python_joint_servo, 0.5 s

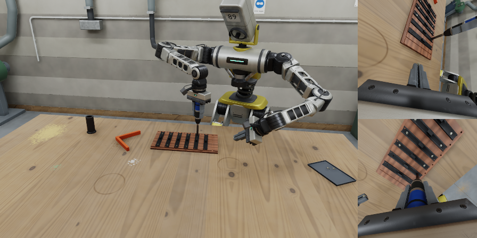R joints 101 24 -105 98 -80 79 86, 432 -63 127, -1 0 -100, -26 -97 0, 32. L joints 60 47 -68 79 -58 75 -34, 461 148 73, -18 -76 -63, -73 -32 60, 2. Torso joints 346. Base. Camera 1491 454 623, -79 -46 -40, -51 86 1
right.servo_j([1.771, 0.415, -1.835, 1.706, -1.405, 1.372, 1.510])
right.gripper.move(0.032)
left.servo_j([1.041, 0.823, -1.195, 1.386, -1.020, 1.301, -0.586])
left.gripper.move(0.002)
torso.move(0.346)
base.move(0.000, 0.000, 0.000)

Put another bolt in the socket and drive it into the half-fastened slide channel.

right.servo_j([1.763, 0.416, -1.840, 1.708, -1.414, 1.361, 1.512])
right.gripper.move(0.022)
left.servo_j([0.932, 0.513, -1.028, 1.184, -0.953, 1.290, -1.357])
left.gripper.move(0.000)
